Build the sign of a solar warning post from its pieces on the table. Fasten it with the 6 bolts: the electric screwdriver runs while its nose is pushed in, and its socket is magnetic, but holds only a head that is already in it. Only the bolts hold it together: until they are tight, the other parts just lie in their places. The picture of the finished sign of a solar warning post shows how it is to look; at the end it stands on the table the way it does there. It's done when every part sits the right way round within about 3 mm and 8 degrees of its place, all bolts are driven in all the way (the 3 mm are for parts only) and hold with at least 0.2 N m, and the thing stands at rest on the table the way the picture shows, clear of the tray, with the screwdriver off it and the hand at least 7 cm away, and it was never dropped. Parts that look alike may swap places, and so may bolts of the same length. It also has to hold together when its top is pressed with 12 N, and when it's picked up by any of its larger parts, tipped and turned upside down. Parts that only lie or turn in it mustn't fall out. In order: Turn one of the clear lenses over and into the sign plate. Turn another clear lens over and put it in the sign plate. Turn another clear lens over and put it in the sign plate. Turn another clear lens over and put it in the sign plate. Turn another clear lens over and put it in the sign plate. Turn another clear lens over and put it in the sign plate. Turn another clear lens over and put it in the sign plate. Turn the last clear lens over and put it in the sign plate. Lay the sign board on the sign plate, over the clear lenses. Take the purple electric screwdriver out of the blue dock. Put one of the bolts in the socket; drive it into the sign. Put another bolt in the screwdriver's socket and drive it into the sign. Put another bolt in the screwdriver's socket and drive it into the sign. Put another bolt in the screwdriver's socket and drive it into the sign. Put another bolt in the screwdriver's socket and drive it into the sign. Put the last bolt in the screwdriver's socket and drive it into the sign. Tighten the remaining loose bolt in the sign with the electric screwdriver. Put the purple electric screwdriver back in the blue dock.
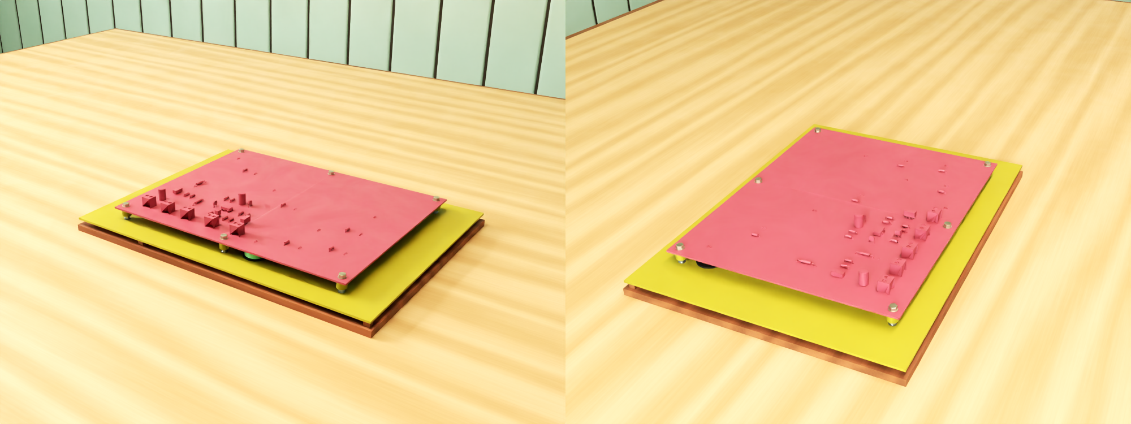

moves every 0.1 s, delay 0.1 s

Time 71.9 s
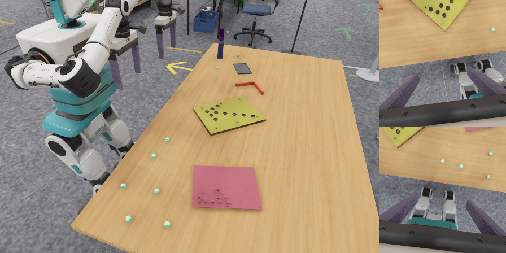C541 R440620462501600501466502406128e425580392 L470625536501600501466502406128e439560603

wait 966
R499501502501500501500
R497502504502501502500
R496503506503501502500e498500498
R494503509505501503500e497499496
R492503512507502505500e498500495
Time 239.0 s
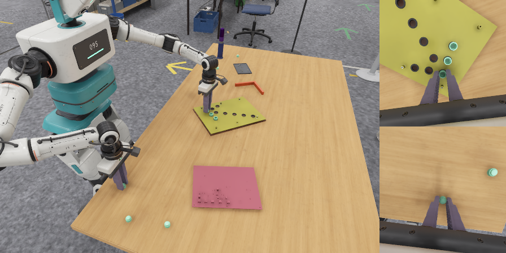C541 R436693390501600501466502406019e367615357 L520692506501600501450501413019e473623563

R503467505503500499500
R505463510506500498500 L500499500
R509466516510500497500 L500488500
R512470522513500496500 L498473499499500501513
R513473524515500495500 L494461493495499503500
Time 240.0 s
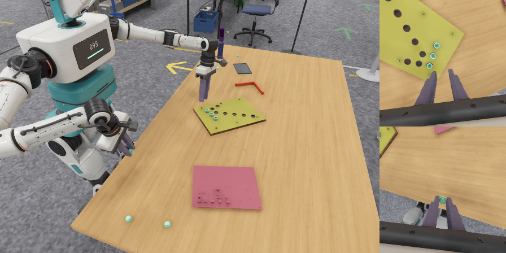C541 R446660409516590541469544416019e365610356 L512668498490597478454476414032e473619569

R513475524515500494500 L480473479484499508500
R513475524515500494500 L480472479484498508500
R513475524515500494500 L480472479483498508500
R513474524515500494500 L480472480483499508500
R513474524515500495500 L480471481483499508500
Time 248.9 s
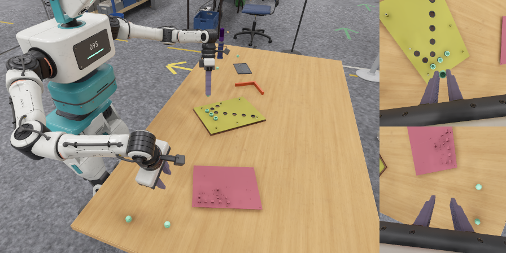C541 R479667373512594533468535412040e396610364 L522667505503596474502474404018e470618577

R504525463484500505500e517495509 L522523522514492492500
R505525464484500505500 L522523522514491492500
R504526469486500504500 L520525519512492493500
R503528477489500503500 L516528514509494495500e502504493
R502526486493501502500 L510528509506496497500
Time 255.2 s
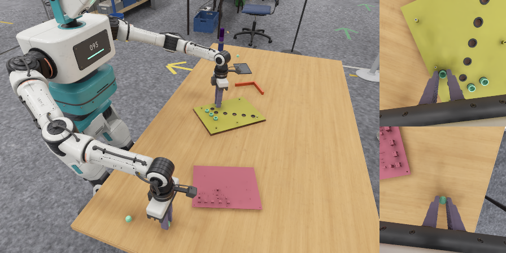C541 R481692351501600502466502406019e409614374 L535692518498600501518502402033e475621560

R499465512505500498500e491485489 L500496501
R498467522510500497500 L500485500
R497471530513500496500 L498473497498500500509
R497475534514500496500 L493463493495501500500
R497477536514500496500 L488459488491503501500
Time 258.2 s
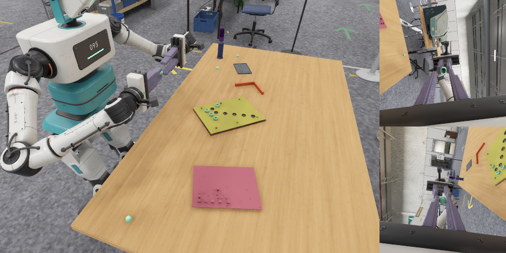C541 R471605453535501594500600499019e381629365 L471606459466505406500400495033e458643575

R500499501 L499499499
hold
hold
R500500500
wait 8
L500500499500500500496
L499500496
L497500493
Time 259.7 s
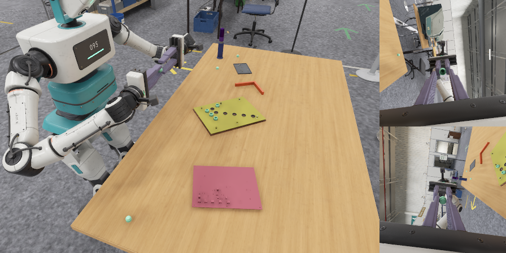C541 R471604455535499594501600501019e381630365 L470605458465502406501400498033e458644574

L496500492500500500506
L497500493
L499500495
L499500497
hold
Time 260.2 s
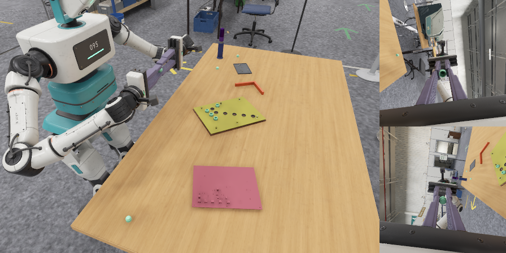C541 R471604455535499594501600501019e381630365 L469605454465502406501400498029e459644571

hold
L500500500500500500472
hold
hold
hold
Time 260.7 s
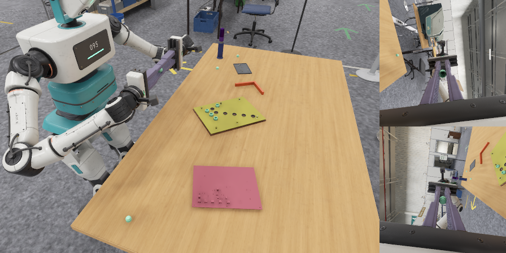C541 R471604454535499594501600501019e381630365 L469605454465502406501400498019e459644571

hold
R500500500500500499500
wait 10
R500500500500500500514
R500500500500500500513
hold
hold
hold
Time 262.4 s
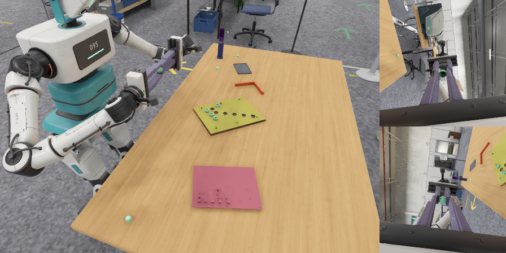C541 R471604455535498594502600501033e381630365 L469605454465502406501400498018e459644571

hold
R500500500500500500508
R497501492499500500500 L503502507
R494504480498500501500 L509505518502500499500
R492513471493500503500 L515514524507501495500
R491524466487500505500 L519524524512501491500
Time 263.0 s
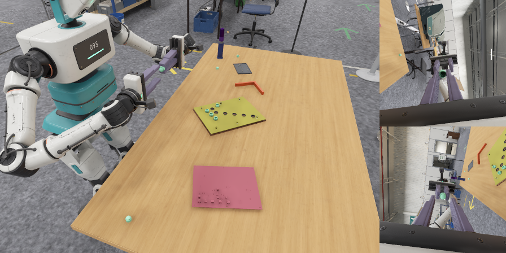C541 R469606449535502593500600498040e378630364 L471607459465505406499400495018e458644574

R491530463484500506500 L521530522514501489500
R492532463483500507500 L522533520515502489500
R493533464483500507500e491481492 L523533519516502489500
R493534464482500506500 L522532519516501489500
R492533463482499506500 L522532520515501489500
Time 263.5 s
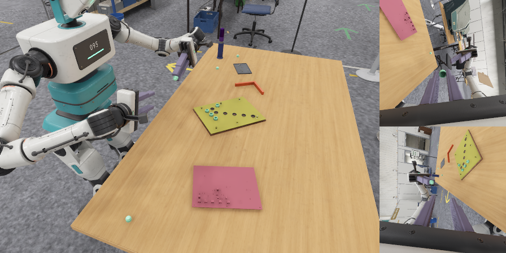C541 R465623429534534588489594468040e370620359 L484624471467537413479407469018e461635579

R492532463482499507500 L523532522515501489500
R492532463482500507500 L523531522515501489500
R492532463482500506500 L523531522516501488500
R491532462482500506500 L523531522516501488500
R491532461482500507500 L523530522515501489500
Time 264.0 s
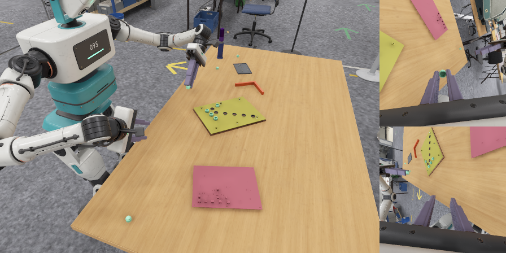C541 R460642408527565571479576438040e368615357 L496643483476566429459427445018e465628580

R491531461482500507500 L523529522515501489500
R492531462482500507500 L524530522515501489500
R491531461482500506500 L524530522516501489500
R490531461482500506500 L524529521516501488500
R491530460482500506500e502496499 L524529521515501488500
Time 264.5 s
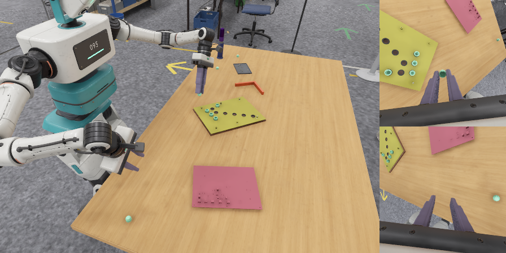C541 R455661384516590541470544416040e369613357 L511662497493589455444459428018e467624579

R491530460482500507500 L525528522515501489500e502496499
R491529460482501507500 L525528523515501489500
R491528461482500506500 L524528523515502488500
R491529465484500505500 L521530519513501490500
R493530471487500505500 L517532516510500492500
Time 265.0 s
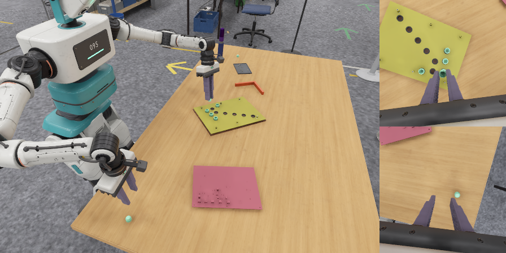C541 R450676364506599513467514407040e371612357 L524676509511597479437490423018e468623578

R496529481491500503500 L511531510507501495500
R498525492495500501500 L505526504503501497500
R499515497 L501516501
R500505499
hold
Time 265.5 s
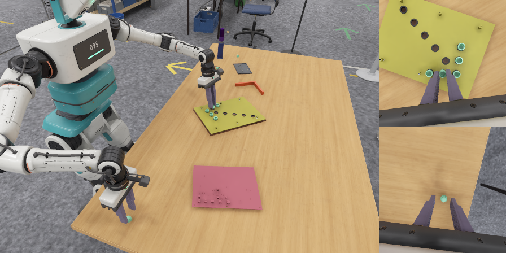C541 R448689357501600501466502406040e372616358 L528689513517598487436501423018e467627576

hold
hold
hold
L500500500
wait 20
R499502500500500500490 L500501500
R498507499 L499503500
R498512498 L498504501
R498510498 L499503501
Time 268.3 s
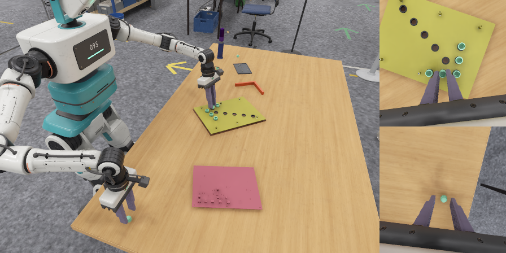C541 R448690357502600501466502406040e371616358 L528690513517598487436501423018e467627577

R499506500 L499502501
R500504500 L499502501
R500503500500500500485 L499501501
L499501501
R500501500 L498501501
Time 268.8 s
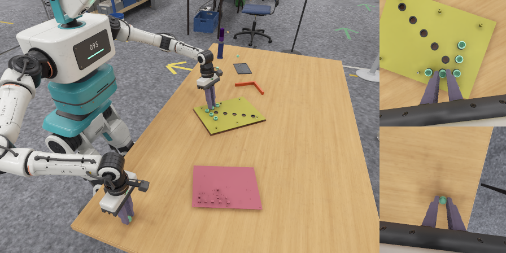C541 R447694356502600501466502406019e371617358 L528691513517598487436501423018e466627577

L498502501
R500501500500500500495
L498503501
L499504501502499502500
L499504500506499507500
